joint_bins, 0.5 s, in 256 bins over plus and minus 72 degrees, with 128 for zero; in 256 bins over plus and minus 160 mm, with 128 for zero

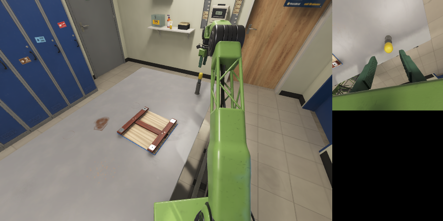R joints 12 52 51 2 75 -56, 1076 -208 281, 2 3 -100, 68 -73 0, 59. Torso joints 580. Base. Head -5 42. Camera 23 187 748, 74 -7 -67, -9 -100 0

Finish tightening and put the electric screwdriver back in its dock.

128 127 127 128 130 128 154 128 128 128 128 128 128
